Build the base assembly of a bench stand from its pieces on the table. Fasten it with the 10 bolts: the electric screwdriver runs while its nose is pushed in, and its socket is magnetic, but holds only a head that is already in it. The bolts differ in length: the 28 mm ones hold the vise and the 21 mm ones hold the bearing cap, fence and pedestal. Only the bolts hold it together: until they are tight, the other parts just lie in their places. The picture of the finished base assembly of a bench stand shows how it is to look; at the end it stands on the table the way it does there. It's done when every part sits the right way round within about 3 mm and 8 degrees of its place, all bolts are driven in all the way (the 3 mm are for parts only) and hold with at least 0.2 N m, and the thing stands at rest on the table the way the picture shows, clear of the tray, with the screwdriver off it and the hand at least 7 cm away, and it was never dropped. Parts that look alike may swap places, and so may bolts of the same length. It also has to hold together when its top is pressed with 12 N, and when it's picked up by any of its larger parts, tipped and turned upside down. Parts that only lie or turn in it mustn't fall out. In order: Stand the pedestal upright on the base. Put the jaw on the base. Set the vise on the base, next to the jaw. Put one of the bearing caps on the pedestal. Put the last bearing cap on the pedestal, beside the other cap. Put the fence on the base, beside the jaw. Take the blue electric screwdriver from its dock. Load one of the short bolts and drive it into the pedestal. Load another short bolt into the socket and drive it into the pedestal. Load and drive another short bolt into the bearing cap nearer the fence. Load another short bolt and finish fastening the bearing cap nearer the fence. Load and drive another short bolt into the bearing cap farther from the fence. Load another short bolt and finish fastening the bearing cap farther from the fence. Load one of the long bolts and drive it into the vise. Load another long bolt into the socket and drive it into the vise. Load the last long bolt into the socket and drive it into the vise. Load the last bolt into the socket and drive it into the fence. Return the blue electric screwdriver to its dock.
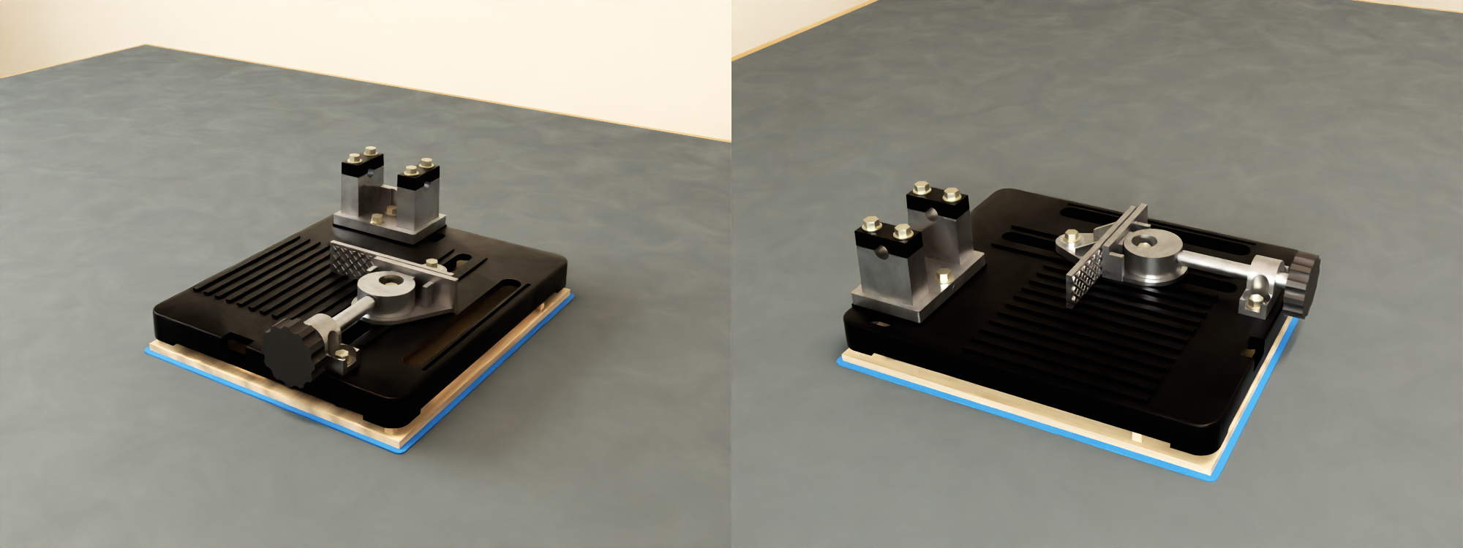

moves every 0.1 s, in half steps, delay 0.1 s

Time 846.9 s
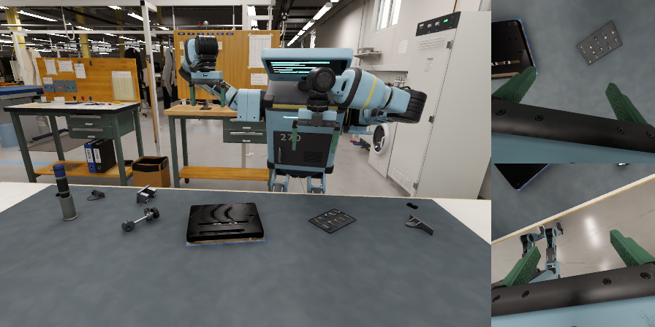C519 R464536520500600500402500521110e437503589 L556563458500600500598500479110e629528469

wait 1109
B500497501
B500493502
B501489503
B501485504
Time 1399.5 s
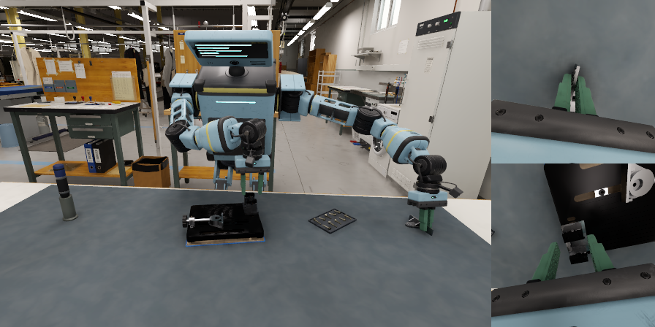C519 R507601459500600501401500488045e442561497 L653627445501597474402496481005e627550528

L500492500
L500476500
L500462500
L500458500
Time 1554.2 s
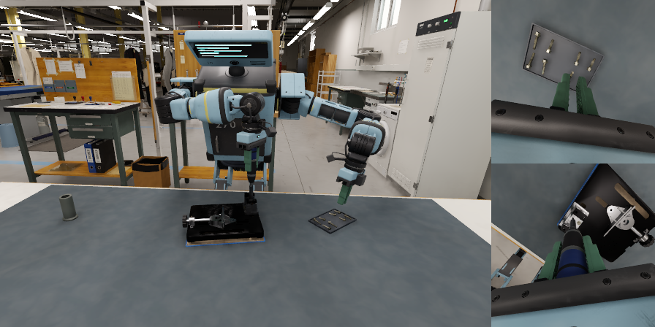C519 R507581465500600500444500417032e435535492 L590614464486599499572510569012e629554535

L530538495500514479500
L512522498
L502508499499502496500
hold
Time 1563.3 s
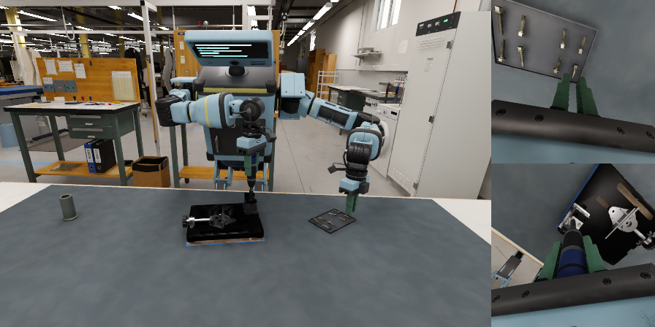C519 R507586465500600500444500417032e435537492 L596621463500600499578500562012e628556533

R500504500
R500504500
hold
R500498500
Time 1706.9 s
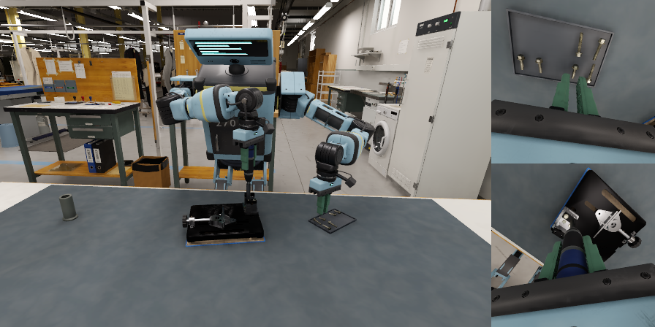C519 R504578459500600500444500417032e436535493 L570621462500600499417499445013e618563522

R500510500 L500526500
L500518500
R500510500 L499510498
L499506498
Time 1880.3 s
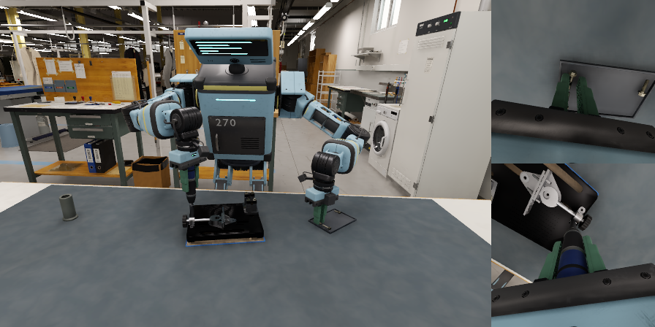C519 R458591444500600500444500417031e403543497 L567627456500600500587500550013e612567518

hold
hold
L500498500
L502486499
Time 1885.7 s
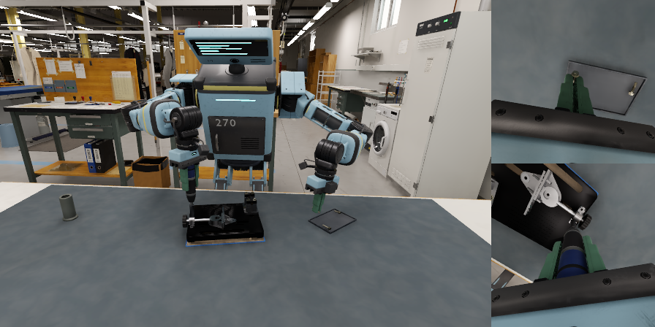C519 R458589444500600500444500417031e403543497 L563616458486599500581512558004e615564520

R521432514 L441470533509466549500
R541430525 L439476534515466552500
R560436537e528462489 L438480535517466553500
R573446546e532452490 L435484533521468552500
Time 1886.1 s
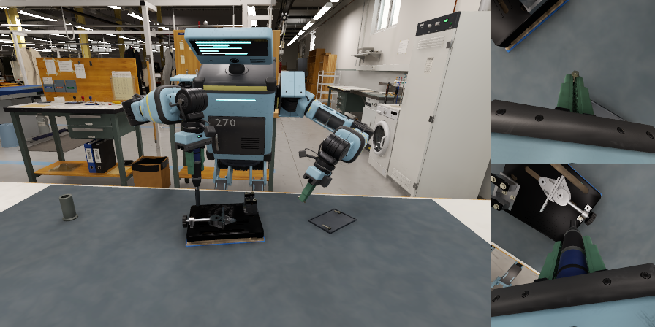C519 R465576448500600500444500417031e405538496 L550610465451587500555531578004e620565527

R579454550 L436486535523470552500
R584460553e546456492 L436486535525472553500
R586466552e550452492 L436488535528474554500
R588468552 L435486533530478554500e492536534
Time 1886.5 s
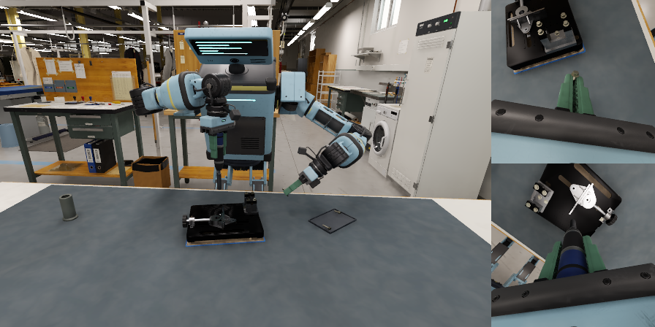C519 R482566459500600500444500417031e413529494 L536606473422563499524531592004e622570536

R588476554 L435488533532482553500
R588478554 L438488528531484551500
R588490554 L438496528532488547500
R585498550 L447494519525492538500
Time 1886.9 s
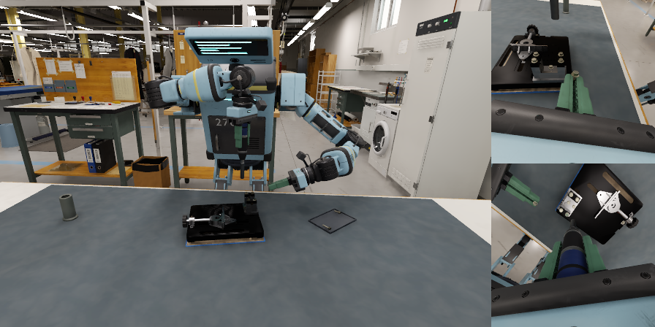C519 R501562470500600500444500417031e427522493 L522604479404529498502513599004e619579543

R578510548 L462498512519496527500
R560520537 L477500507511498515500
R537526524
R516520512
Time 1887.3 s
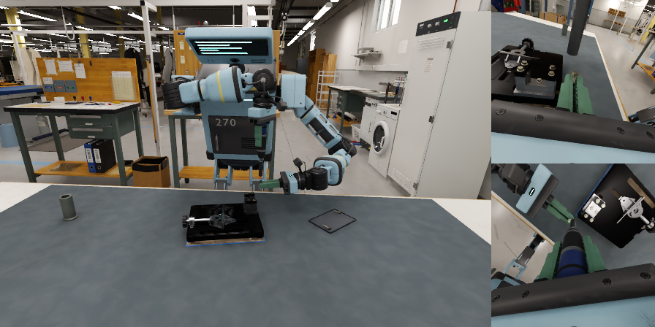C519 R516565480500600500444500417031e441523494 L515603482401512498498500600004e612588546

R506508504 L500500500
hold
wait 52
R498500501
R493506504
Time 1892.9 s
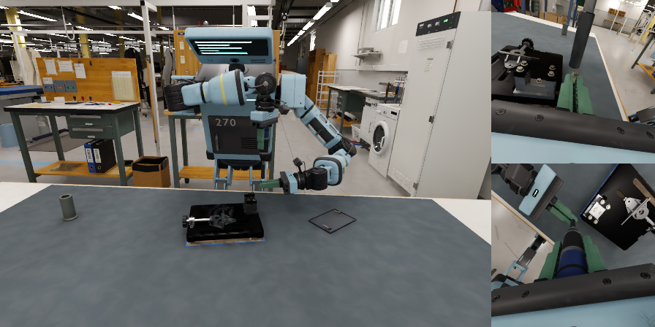C519 R517567480500600500444500417031e443525494 L515603482401512498498501600004e612588546

R492510507
R492510507
R496508506
R499506503
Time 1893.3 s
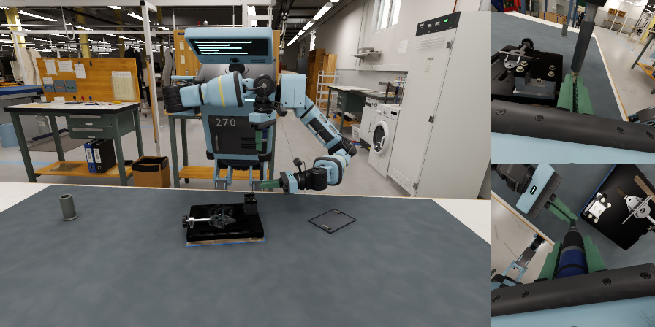C519 R516569482500600500444500417031e441526493 L515603482401512498498501600004e612588546

R500504500
R500504500
R498508501
R498510501
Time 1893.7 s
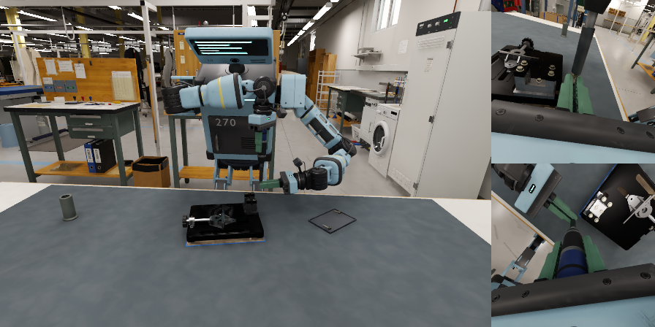C519 R516570482500600500444500417031e440527493 L515604482401512498498501600004e612588546

R499510498
R499508498
hold
hold
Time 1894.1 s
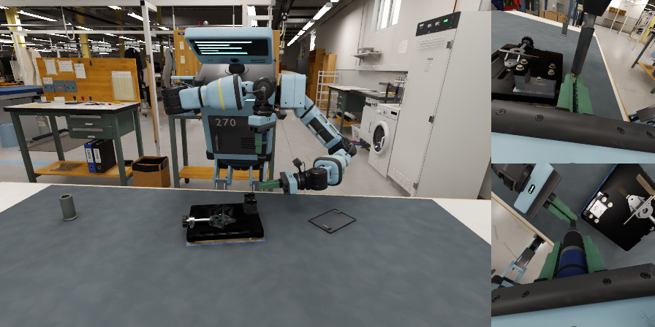C519 R516571482500600500444500417031e440527493 L515604482401513498498500600004e612588546

hold
hold
hold
Re508554499
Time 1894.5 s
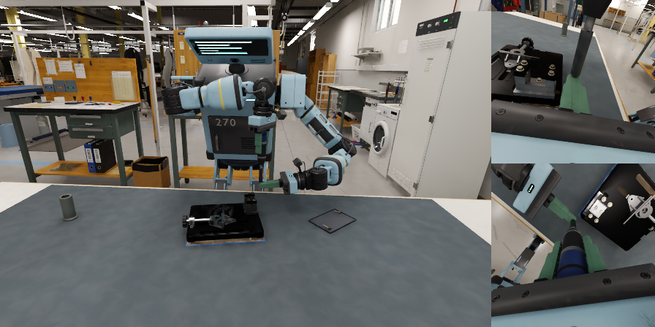C519 R516571482500600500444500417031e440527493 L515604482401513498498501600000e612588546

hold
R500506500
hold
hold
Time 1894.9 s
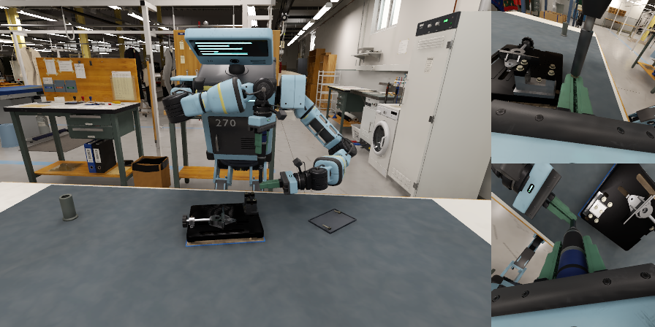C519 R516571482500600500444500417031e442534493 L515604482401513498498501600003e613588546

hold
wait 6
R501506502
R501510502e496494499
hold
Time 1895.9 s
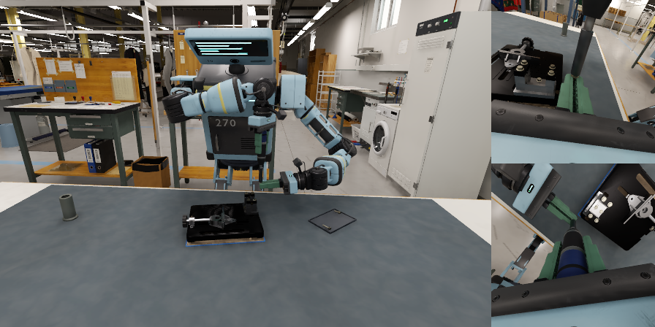C519 R516571482500600500444500417031e441534493 L515604482401513498498501600004e613588546

hold
R500506500
hold
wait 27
L500498500500500500514
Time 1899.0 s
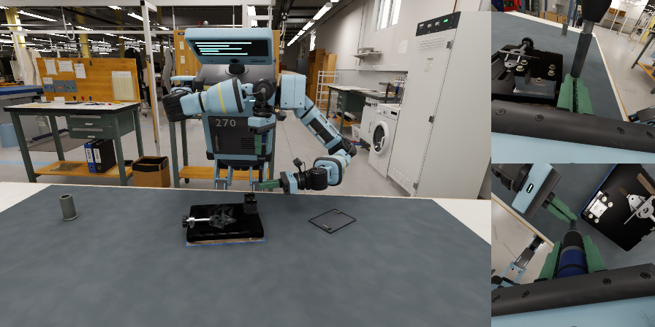C519 R516572482500600500444500417031e441533493 L515604482401512498498501600004e612589546

L500498500500500500509
hold
hold
L500496500
R501498502e500492500 L513494500
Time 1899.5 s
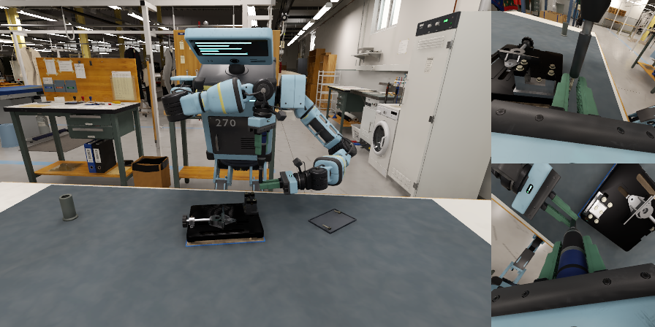C519 R516572482500600500444500417031e441533493 L515604482401513498498501600013e613588546

R501490502 L531490498503500501500
R490476495e492466501 L540482494516496491500
R482460485 L540476487533494477500
R462452468e468454500 L539478479545490469500
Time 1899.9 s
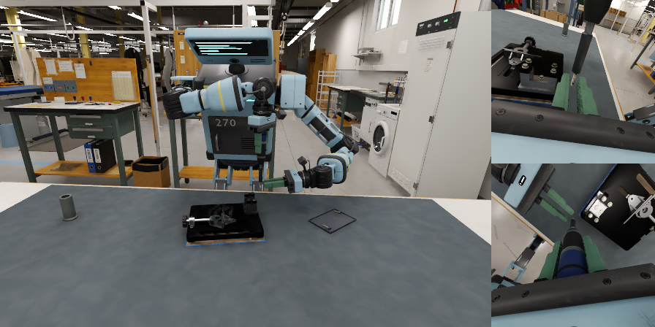C519 R515570481500600500444500417031e440529493 L520601481401515498497496600013e616584547

R442458451e451452499 L538490473552484465500
R429464441 L540498468554480464500e526434464
R421476437 L543504470553476462500
R421484435 L546504466549472461500
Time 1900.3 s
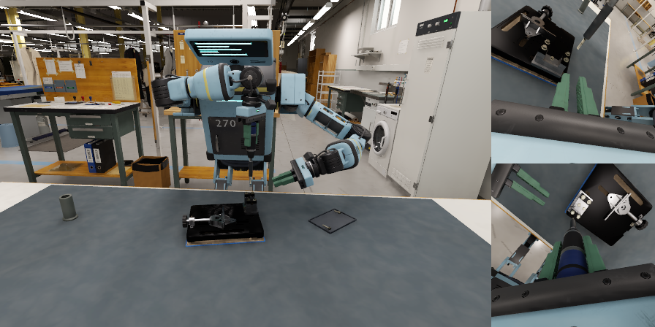C519 R504561472500600501444500417031e431521493 L528599476408540498482463591013e624570539

R419502436 L547514468549470463500
R420502433 L550512465545466465500
R419508431 L550516465543464463500
R420514433 L550516467540460462500
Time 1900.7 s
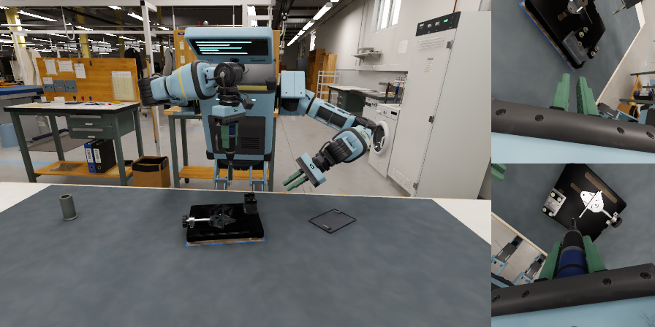C519 R487560458500600500444500417031e420521494 L538600469423564497451444566013e625561533

R422520434 L550516467538458461500
R426530438 L552520467534456462500
R431540440 L550522467530454463500
R442554449e484520501 L550524467528450462500
